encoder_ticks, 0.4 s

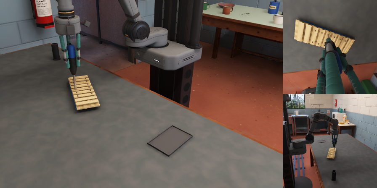R joints -6 17 14 102 -21 75 -71, 538 -49 165, 0 0 -100, 62 -79 0, 34. Torso joints 644. Base. Camera 1081 915 612, -62 -61 -49, -71 71 1
1981,2246,2208,3210,1810,2901,1241,34,644,0,0,2048

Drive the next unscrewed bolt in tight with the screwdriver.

2074,2110,2201,3222,1811,2898,1285,20,640,0,0,2048
